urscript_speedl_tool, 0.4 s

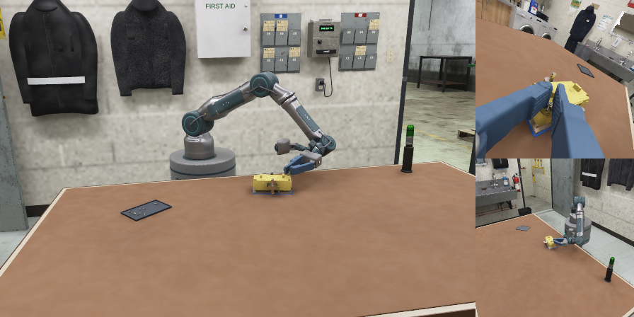R 187 472 1436, -71 19 -68, -71 -14 69, 6. Base. Camera 550, -1 28 96, 100 2 0

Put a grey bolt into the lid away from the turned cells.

speedl(in_tool([-0.005, -0.002, 0.004, 0.00, 0.00, 0.00]), a=5)
rq_move(255)
set_base([0.000, 0.000, 0.000])
